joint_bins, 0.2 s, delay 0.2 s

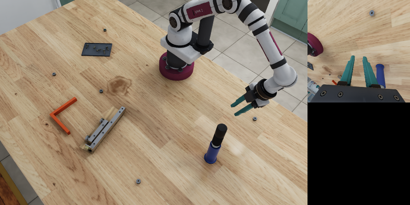R joints -84 44 81 -37 90 86, 89 386 127, 15 -36 -92, 43 86 -27, 25. Camera 710 585 940, -41 -43 -80, -72 69 0

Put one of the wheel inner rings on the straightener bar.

108 145 114 123 124 167 80
